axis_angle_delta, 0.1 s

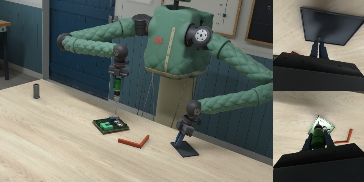R 584 -31 224, 1 0 -100, -33 94 0, 36. L 603 406 30, 24 -21 -95, 64 77 -1, 7. Base. Camera 2083 1066 898, -79 -51 -35, -57 82 9

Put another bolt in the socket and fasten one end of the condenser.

right position: -0.1 0.0 -1.3; gripper: 2.6
left position: 0.0 0.0 0.0; gripper: 0.9
base: 0.0 0.0 0.0
